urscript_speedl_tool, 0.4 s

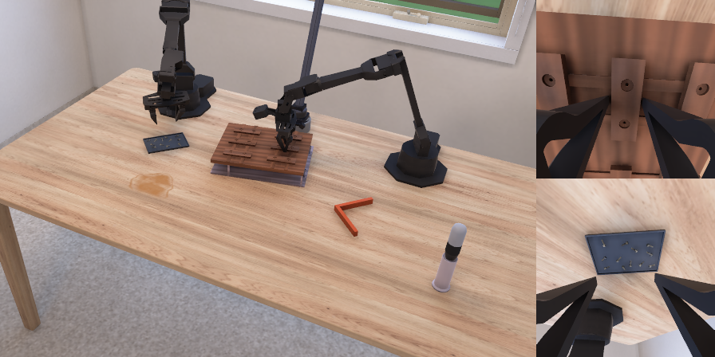R -312 971 1659, -12 95 29, -93 0 -37, 66. L 100 1015 1582, -1 100 0, -19 0 -98, 38. Camera 1085, 2 59 81, 100 -4 0

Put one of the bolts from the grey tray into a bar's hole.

speedl(in_tool([-0.002, -0.001, 0.000, 0.00, -0.01, 0.00]), a=5) # right
rq_move(2) # right
speedl(in_tool([0.001, -0.002, -0.004, 0.01, 0.02, 0.00]), a=5) # left
rq_move(83) # left
